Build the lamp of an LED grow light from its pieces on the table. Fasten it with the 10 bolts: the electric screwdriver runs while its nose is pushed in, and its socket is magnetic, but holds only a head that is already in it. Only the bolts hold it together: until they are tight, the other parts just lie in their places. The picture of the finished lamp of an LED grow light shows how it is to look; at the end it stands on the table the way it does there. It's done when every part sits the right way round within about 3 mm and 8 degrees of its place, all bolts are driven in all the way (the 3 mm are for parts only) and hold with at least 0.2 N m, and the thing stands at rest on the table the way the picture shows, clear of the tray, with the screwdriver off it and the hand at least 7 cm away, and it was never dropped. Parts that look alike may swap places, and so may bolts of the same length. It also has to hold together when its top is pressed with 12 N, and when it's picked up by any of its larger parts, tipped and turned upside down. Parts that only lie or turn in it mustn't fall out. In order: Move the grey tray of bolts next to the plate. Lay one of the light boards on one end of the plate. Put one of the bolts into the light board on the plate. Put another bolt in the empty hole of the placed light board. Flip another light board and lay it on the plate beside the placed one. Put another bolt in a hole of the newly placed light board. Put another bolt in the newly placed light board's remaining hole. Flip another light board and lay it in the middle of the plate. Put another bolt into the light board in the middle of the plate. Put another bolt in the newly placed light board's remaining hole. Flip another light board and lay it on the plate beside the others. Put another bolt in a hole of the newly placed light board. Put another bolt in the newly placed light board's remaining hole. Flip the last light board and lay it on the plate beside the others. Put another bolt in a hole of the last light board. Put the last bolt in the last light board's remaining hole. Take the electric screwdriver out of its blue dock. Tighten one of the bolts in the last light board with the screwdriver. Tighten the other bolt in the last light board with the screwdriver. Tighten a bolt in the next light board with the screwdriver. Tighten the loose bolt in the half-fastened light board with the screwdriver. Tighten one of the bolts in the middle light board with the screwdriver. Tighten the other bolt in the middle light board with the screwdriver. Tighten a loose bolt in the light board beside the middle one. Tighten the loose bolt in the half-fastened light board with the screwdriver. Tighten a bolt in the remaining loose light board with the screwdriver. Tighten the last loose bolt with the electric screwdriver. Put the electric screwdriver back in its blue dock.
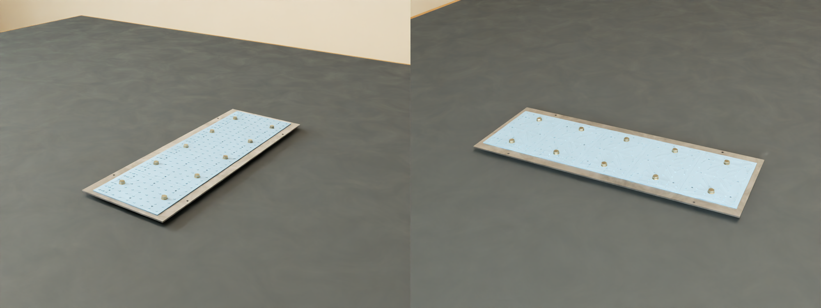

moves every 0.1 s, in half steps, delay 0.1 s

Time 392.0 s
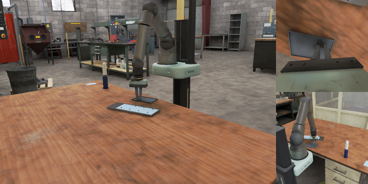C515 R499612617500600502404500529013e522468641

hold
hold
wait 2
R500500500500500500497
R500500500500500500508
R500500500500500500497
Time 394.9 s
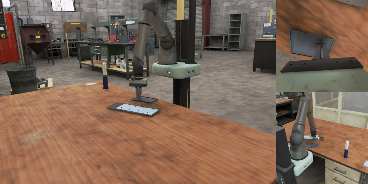C515 R500610617500600502403500522006e521466643

R497500512500456500500
R498502514500452500500
R499504513500460500500
R498506510500470500500
R500506504500482500500
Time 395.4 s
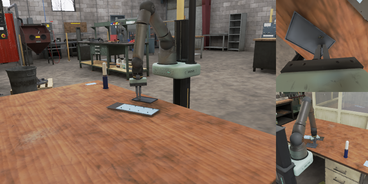C515 R499610621500600502401500483006e517466646

R499506502500494500500
R499506502
R499506502
hold
hold
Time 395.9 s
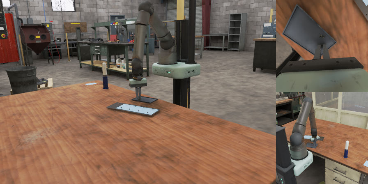C515 R499612621500600502402501478006e516467645

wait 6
R500500500500498500506
hold
hold
hold
R500498500
R500494500
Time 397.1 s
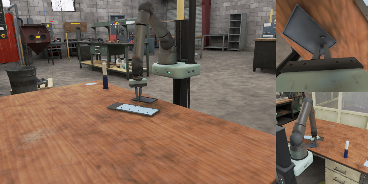C515 R499612621500600502403501477012e516467646

R500486500e509488504
R500474500
R500468500
R500468500
R500476500
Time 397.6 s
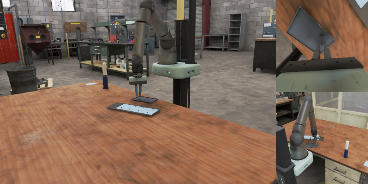C515 R499606621500600502403500477012e519462649

hold
hold
hold
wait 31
R500496500500500500504
R500488500
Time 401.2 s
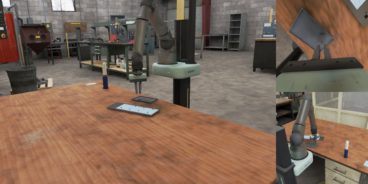C515 R499603621500600502403500477012e519460650

R503480499508502501497
R502476494520502504500
R502478490532500507500
R501484487546500509500
R503488484558502512500
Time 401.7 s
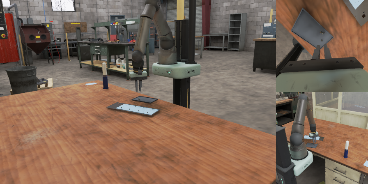C515 R499598620496598520402501478013e532463641

R503494482564502514500e562586411
R503500482565502515500
R506506481568502514500
R503508482566502513500
R502512481560502513500
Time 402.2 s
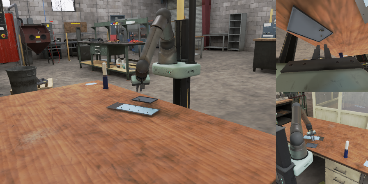C515 R500596615486567573402501481013e543492620

R501516483553502509500
R501520487538502508500
R501520494524502504500
R501516498
R501510498
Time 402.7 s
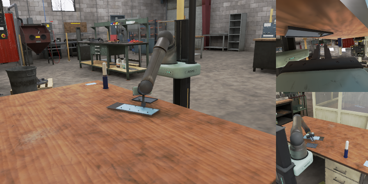C515 R500600611484535592401501483013e542517614

R500504500
hold
hold
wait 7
R499500502
R498502510
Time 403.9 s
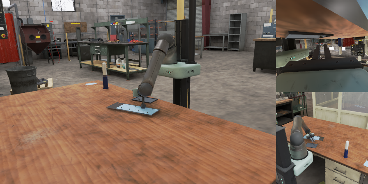C515 R500601611484535592401501483013e542518614

R497506523
R498510536499498502500
R497512538
R496514529
R497516518
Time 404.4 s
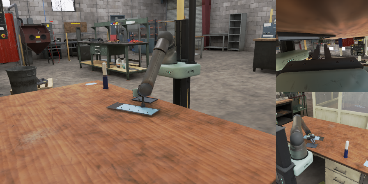C515 R499603619483535592402500482013e543514614

R500514511
R500510504
hold
hold
hold
